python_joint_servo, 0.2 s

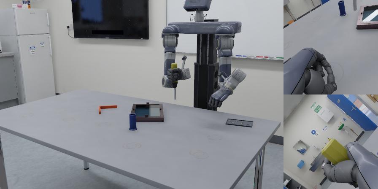R joints -30 23 -21 85 106 43 -20, 565 128 309, 69 72 7, 71 -69 12, 0, tips 36 62 104, 20 35 71, 5 34 71, -9 29 68, -21 28 67. L joints 41 13 -6 100 41 -100 -36, 418 289 94, -10 -29 -95, -95 33 0, 0, tips 18 -40 106, 20 -50 107, 7 -44 69, -10 -41 62, -21 -40 56. Torso joints 586. Base. Camera 1998 937 602, -78 -58 -24, -59 81 -2
right.servo_j([-0.525, 0.398, -0.368, 1.492, 1.842, 0.751, -0.344])
right.gripper.move(0.000)
right.move_thumb(0.036, 0.062, 0.104)
right.move_index(0.020, 0.035, 0.071)
right.move_middle(0.005, 0.034, 0.071)
right.move_ring(-0.009, 0.029, 0.068)
right.move_little(-0.021, 0.028, 0.067)
left.servo_j([0.724, 0.233, -0.099, 1.753, 0.720, -1.737, -0.634])
left.gripper.move(0.000)
left.move_thumb(0.018, -0.040, 0.106)
left.move_index(0.020, -0.050, 0.107)
left.move_middle(0.007, -0.044, 0.069)
left.move_ring(-0.010, -0.041, 0.062)
left.move_little(-0.021, -0.040, 0.056)
torso.move(0.586)
base.move(0.000, 0.000, 0.000)

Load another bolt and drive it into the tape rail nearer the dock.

right.servo_j([-0.574, 0.448, -0.371, 1.500, 1.908, 0.771, -0.362])
right.move_thumb(0.034, 0.074, 0.097)
right.move_index(0.021, 0.044, 0.053)
right.move_middle(0.006, 0.044, 0.055)
right.move_ring(-0.011, 0.042, 0.050)
right.move_little(-0.022, 0.040, 0.044)
left.servo_j([0.820, 0.219, -0.057, 1.800, 0.700, -1.806, -0.836])
left.move_thumb(0.017, -0.035, 0.106)
left.move_index(0.018, -0.058, 0.108)
left.move_middle(0.007, -0.044, 0.074)
left.move_ring(-0.010, -0.040, 0.065)
left.move_little(-0.021, -0.038, 0.059)
